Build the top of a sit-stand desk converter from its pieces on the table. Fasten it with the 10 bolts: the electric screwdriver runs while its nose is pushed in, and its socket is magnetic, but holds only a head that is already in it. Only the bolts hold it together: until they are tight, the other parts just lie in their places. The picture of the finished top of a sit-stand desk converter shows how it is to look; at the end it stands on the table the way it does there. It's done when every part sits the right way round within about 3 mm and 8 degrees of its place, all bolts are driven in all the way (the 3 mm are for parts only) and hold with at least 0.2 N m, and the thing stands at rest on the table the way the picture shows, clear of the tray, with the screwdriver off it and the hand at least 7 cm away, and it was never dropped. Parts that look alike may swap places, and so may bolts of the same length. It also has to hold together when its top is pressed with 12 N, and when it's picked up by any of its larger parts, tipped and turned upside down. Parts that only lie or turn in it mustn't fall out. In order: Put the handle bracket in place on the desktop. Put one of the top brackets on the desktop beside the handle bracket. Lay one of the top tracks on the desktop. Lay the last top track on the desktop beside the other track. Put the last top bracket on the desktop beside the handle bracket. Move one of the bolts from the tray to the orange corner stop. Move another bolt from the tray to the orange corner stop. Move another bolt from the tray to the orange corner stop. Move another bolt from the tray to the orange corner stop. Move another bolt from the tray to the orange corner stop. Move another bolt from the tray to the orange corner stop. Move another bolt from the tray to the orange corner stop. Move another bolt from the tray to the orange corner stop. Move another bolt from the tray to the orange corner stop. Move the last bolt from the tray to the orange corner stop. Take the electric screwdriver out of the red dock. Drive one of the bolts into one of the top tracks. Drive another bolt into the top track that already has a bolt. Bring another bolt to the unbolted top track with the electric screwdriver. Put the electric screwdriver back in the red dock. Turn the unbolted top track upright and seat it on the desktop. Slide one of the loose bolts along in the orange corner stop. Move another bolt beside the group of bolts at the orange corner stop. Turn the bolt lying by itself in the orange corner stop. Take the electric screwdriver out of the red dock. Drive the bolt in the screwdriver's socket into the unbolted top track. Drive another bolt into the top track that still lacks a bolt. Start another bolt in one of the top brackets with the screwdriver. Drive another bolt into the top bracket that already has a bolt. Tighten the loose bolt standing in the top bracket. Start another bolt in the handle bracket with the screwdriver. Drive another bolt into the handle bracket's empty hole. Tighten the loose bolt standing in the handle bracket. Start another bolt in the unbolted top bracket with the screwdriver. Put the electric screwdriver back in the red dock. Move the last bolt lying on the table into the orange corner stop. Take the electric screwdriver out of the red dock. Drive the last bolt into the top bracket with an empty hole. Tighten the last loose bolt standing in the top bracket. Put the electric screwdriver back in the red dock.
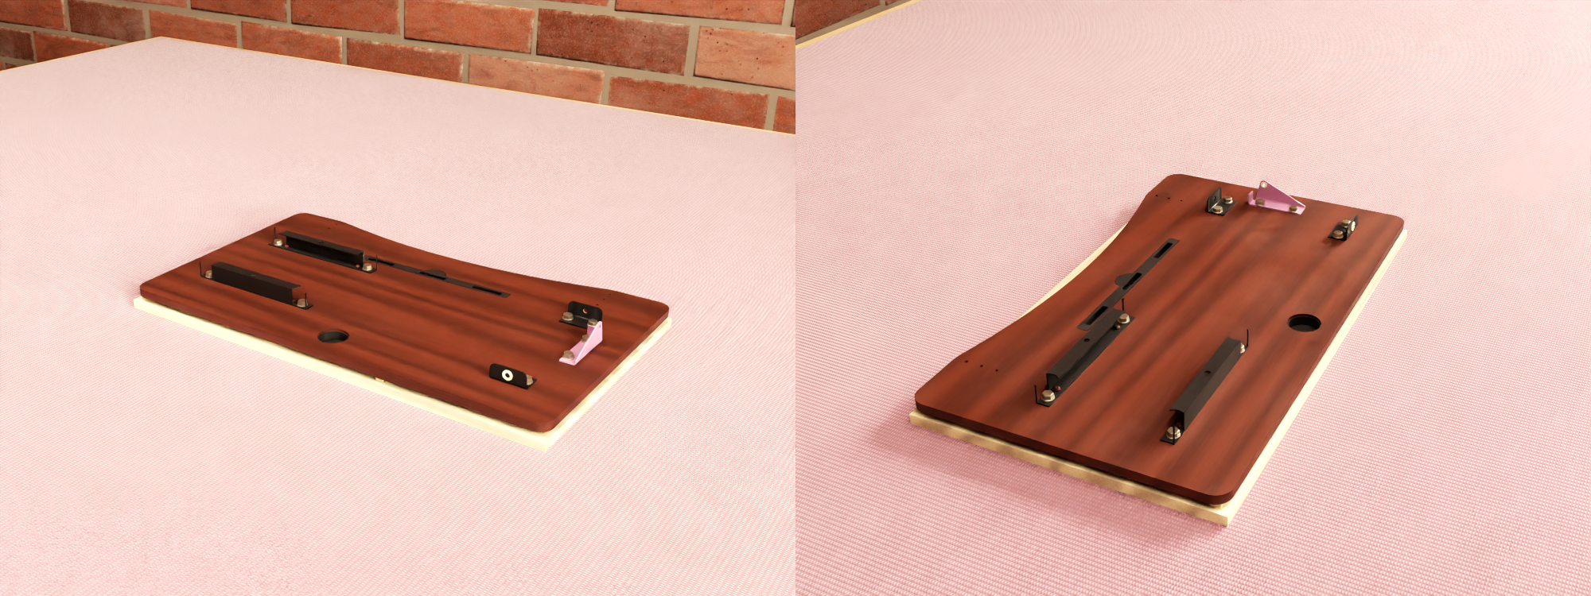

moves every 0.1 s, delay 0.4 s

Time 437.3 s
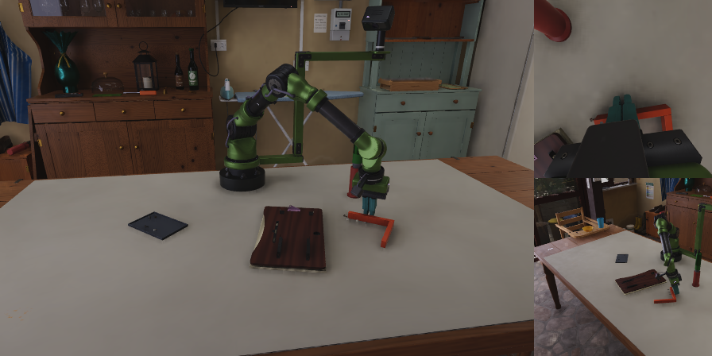C521 R577626491512597521588499452006e511529510

hold
R500498500
R500496500
R500494500
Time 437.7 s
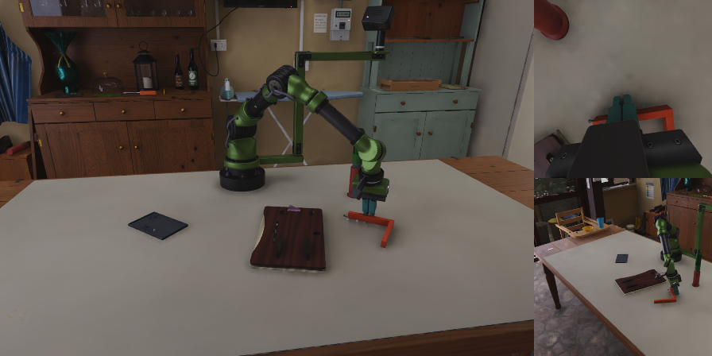C521 R577628491512597521588499452006e512530509

R500494500
R500496500
R500498500
hold
